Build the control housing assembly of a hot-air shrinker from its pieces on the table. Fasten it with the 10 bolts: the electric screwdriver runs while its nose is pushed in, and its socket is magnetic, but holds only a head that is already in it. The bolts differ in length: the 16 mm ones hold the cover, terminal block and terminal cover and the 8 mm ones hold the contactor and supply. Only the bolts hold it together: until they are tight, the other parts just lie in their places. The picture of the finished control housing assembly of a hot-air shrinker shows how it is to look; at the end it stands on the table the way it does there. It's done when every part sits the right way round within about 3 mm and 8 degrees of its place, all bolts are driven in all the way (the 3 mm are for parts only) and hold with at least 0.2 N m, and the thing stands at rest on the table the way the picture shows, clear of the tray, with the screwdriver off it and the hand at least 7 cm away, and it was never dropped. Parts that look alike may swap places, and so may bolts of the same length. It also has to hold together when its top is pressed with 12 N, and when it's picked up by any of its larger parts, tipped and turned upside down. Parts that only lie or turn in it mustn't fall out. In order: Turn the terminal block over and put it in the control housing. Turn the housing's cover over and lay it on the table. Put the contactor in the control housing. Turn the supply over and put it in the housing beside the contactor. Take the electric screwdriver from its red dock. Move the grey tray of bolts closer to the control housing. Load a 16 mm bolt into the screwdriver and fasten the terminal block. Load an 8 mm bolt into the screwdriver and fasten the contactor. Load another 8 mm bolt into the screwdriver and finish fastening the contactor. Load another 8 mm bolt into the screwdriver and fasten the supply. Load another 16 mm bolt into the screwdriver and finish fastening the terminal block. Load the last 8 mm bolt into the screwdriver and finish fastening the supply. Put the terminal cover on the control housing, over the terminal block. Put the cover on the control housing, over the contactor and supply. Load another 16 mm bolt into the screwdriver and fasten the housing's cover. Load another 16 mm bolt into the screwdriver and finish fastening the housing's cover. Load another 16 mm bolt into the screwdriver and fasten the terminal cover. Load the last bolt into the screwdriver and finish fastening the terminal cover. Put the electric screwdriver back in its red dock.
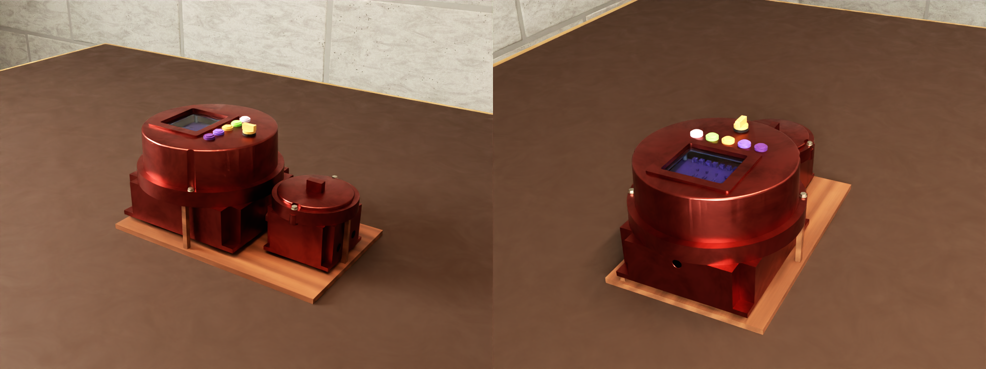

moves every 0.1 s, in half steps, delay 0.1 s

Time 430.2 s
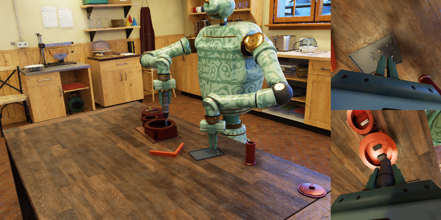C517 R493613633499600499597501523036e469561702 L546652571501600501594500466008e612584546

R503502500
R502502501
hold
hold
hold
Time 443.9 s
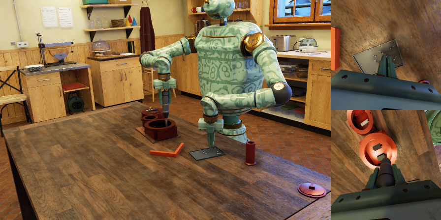C517 R494609634499600499597501523036e469558702 L543648576502598517598502479002e610583546

R502424497 L466464544548460496500
R507426490e496450482 L466466544547460498500
R517444478 L466468544546460502500
R524462468 L463470542547460508500
R526472462 L461474538546460510500
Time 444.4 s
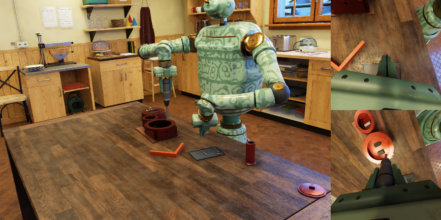C517 R497594629499600499597501523036e468547696 L533639588488582556598502518002e610585547

R527476458 L458476538546458512500e529532522
R527478458 L458478538545458517500
R527478458500500500500 L458480538543460523500
R528478461 L459482537541460526500
R528478461 L462486534539460525500
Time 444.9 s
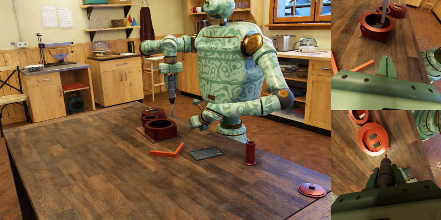C517 R504589618499600500597501523036e472541683 L521634597453550573585502553002e618594555

R528478461 L461490531536462525500
R526480462 L466492524529466522500
R526480462e523494460 L478496516519476517500
R525480461500500500500 L490498510511486511500
R528484461 L495500506
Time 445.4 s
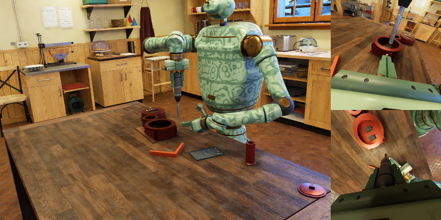C517 R511584607499600500597501523036e479538671 L514632603429523566568500573002e624605568

R522490469
R512502484498500499500 L502498501500498500500
R504510498
R499510504 L500500503
R500506503
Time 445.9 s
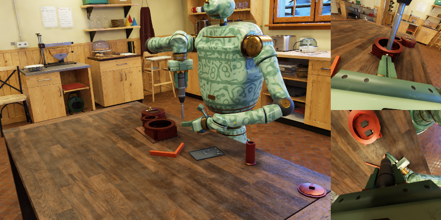C517 R514585603500600500597500523036e481538668 L514632603427522565567499575002e624605569

R502504501
R504504501
hold
R502498501
L502498501
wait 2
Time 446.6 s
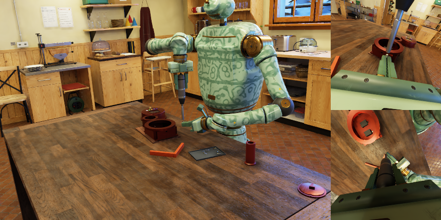C517 R514586603500600500597500523036e481539667 L514632603427522565567499575002e624605569

hold
L500498500
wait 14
R500502503
R500506503
R500506503
R502504501
hold
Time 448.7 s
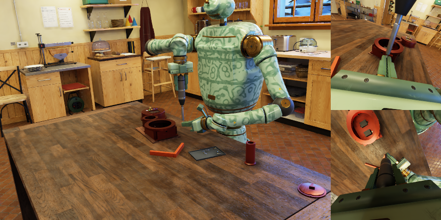C517 R514588603500600500597500523036e481541668 L514632603427522565567499575002e624605569

R500500500
R500500500
R500502500
R502502501
R502504501502494501500
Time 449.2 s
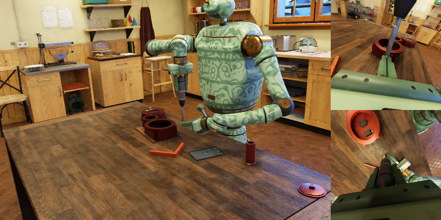C517 R514589603500600500597500523036e481541668 L514632603428523565567499575002e624605569

R500502500502464501500
R499502502500436500500
R499502502500424500500e503538500
R499502502500420500500
R500502500500420500500
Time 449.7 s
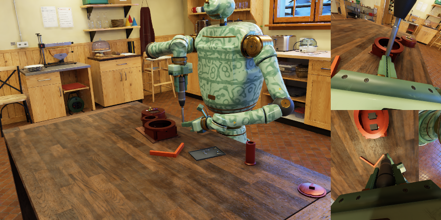C517 R514589603500600500577500564036e482548667 L514632603428523565567499575002e624605569

R500502500500420500500
R499502502499420502500
R499500502499436502500e507532498
R500500500500492500500
R500502500500550500500
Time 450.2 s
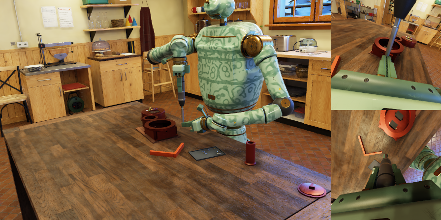C517 R513589603500600500524500597036e483553666 L514632603427523565567499575001e624605568

R502500501500574500500
R502500504499578502500e494474505
R502500504499580502500
R500500503500580500500
R502500501500580500500
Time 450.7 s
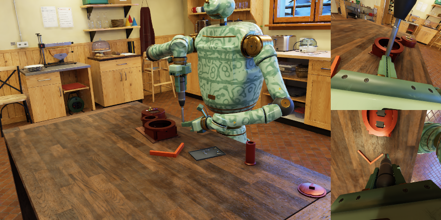C517 R514589603500600499580500560036e481545668 L514632603428523565567499574002e624605569

R502498501502572501500
R502496501502542501500
Re500502500
hold
hold
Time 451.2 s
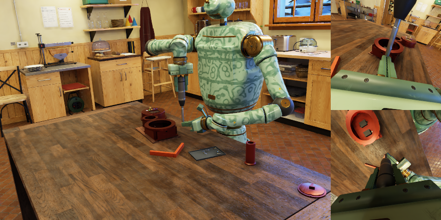C517 R514589603500600500598500522036e481542668 L514632603427522565567499574001e624605569

hold
hold
hold
hold
R502500501
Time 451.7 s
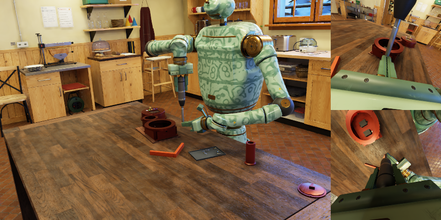C517 R514589603500600500597500522036e481542668 L514632603427522565567499574002e624605569

R502502501500488500500
R500502503500458500500
R499500502500432500500
R500500500502422501500
R500500500502422501500
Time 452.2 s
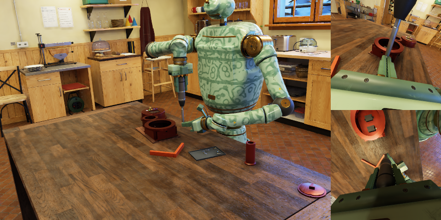C517 R514589603500600500584500555036e481546667 L514632603428523565567499574001e624605569

R500500500500420500500e507538498
R499500502500422500500
R500500500500422500500
R500498500500446500500
R502498501500506500500
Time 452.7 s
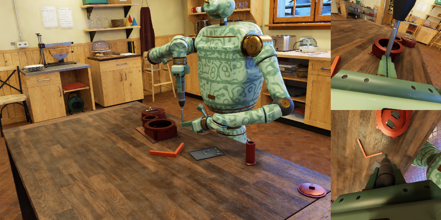C517 R513589603500600500526500596036e483553666 L514632603427522565567499575001e624605569

R502498501500558500500e493482502
R503496502500576500500
R503496502500578500500
R503496502500578500500
R502496504500580500500e498472503
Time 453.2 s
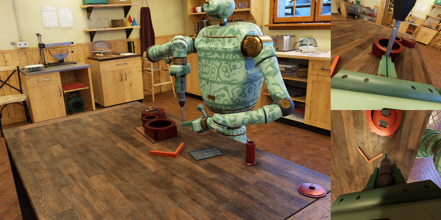C517 R514589603500600499573500569036e481546667 L514632603428522565567499574002e624605568

R502496504500578500500
R502496501503566500500
R502494501503536500500
hold
hold
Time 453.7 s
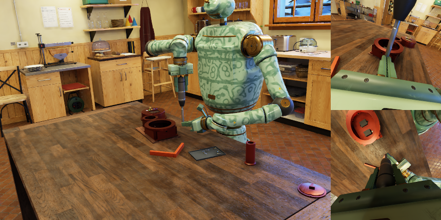C517 R514589603499600500597501523036e481541668 L514632603427522565567499574002e624605569

R502494501501500498500
L503502500500500500500
hold
hold
hold
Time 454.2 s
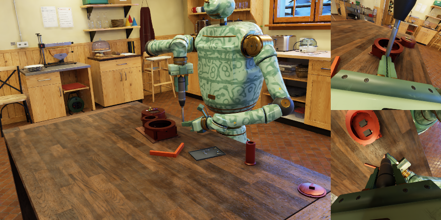C517 R514589603500600500597500523036e481541668 L514632603427522565567499574002e624605569

L499498502
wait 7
L502500501500500500514
L502500501500500500507
hold
hold
